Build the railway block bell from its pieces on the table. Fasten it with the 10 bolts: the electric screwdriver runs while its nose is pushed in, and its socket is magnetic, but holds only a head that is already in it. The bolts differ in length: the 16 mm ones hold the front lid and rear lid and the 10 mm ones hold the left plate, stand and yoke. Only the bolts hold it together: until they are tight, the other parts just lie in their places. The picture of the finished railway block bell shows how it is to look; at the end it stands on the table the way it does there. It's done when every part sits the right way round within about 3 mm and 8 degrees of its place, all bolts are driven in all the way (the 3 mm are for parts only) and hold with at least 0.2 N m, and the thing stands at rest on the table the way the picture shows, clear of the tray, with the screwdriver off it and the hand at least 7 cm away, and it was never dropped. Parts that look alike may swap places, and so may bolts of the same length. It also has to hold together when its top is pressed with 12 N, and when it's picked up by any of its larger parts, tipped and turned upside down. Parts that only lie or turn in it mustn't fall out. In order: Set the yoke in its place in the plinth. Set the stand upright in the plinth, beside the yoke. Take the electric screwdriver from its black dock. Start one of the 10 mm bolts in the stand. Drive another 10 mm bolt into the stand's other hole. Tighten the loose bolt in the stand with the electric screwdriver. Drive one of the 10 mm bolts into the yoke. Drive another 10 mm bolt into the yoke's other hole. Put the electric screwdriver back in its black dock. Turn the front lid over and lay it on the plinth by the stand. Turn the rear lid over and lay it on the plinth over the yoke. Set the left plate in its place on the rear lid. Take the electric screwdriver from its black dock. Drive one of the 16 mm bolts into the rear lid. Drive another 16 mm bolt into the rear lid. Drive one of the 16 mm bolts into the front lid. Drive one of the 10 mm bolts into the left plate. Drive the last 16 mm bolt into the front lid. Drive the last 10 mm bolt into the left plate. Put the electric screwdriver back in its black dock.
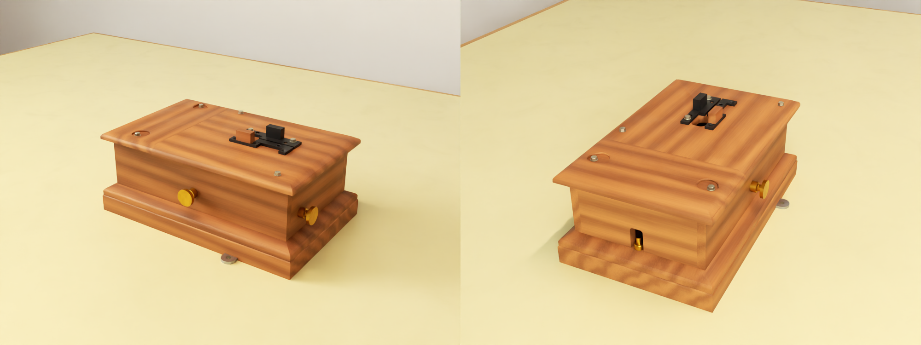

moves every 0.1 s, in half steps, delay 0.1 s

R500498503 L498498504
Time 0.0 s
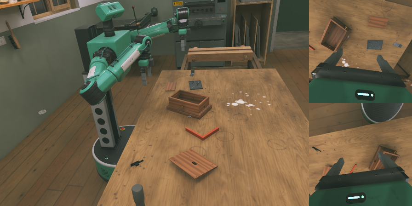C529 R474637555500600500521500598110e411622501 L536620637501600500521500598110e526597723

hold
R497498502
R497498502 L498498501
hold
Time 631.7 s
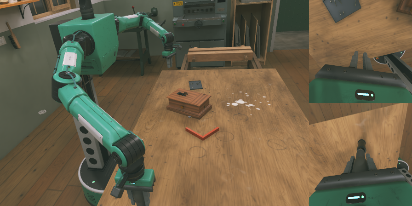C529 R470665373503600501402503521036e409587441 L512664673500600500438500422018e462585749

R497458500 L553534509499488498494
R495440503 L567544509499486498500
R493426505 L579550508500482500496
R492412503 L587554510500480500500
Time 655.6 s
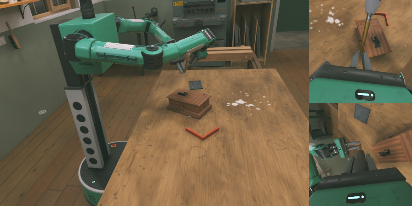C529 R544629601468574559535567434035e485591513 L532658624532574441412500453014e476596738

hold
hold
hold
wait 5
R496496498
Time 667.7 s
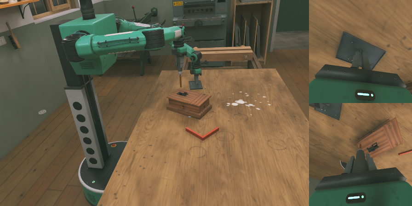C529 R525641610500600500547500412035e488572525 L561702672500600501520501402009e491606720

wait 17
R499496498
R499498498
hold
R496500498
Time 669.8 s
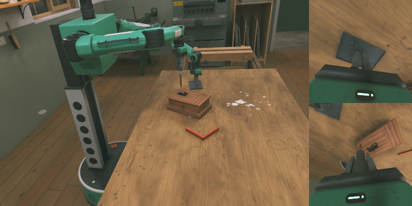C529 R525640610500600500547500412035e488572525 L561702672500600501520501402009e491606720

R497500495
R497498495
hold
R498498497
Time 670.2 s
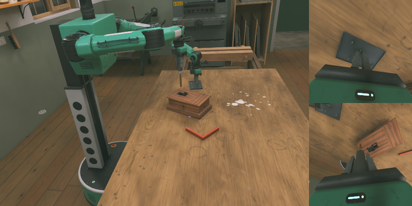C529 R525640610500600501547501412035e488572525 L561702672500600501520501402009e491606719

hold
R497496500
hold
R497496500
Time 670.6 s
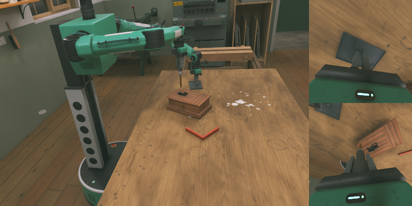C529 R525641610500600501547501412035e488572525 L561702672500600501520501402009e491606720

R497496500
hold
hold
Re502512503
Le504504495
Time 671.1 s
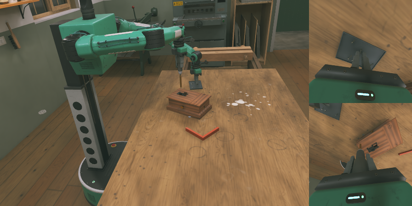C529 R525641610500600500547500412035e488572525 L561702672500600501520501402009e491606720

Re501506504
hold
hold
hold
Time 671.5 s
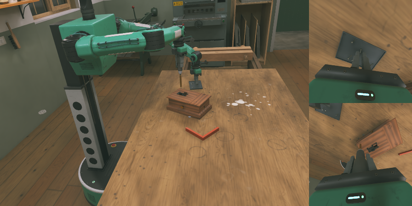C529 R525640610500600500547501412035e488573525 L561702672500600501520501402009e491606720

hold
hold
hold
R496498498
hold
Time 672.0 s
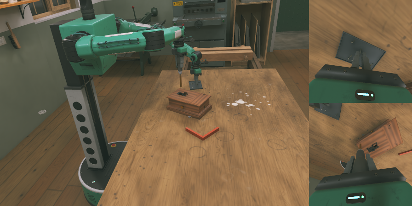C529 R525641610500600500547500412035e488573525 L561702672500600501520501402009e491606720

R496502498
R498502497
R496504498
R496502498
